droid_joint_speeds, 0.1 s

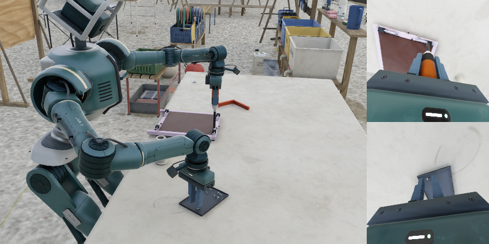R joints 72 49 -83 96 -102 84 -8, 479 -251 42, 0 0 -100, -80 59 0, 19. L joints 77 53 -66 96 -97 104 42, 481 295 174, 0 0 -100, 4 -100 0, 30. Torso joints 335. Base. Camera 602 -1196 738, -16 90 -41, 98 17 1

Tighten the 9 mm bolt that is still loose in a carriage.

[0.00, 0.00, 0.00, 0.00, 0.00, 0.00, 0.00, 0.83, -0.02, 0.15, 0.02, -0.19, -0.03, -0.05, -0.41, 1.00, 0.000, 0.000, 0.000, 0.00]
